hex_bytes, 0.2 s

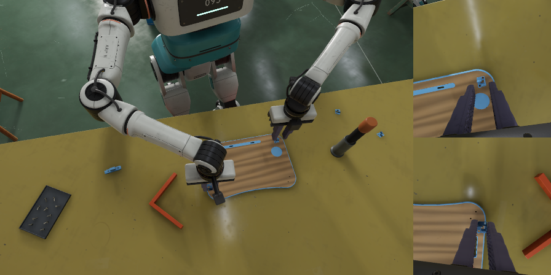R 11 812 222, 0 100 0, -100 0 -10, 18. L 257 815 404, 0 100 0, 99 0 12, 27. Base. Camera 871, 0 90 44, 100 0 0

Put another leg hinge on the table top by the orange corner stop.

8487278897EF8047E1E29800800800800800800CAD800800800
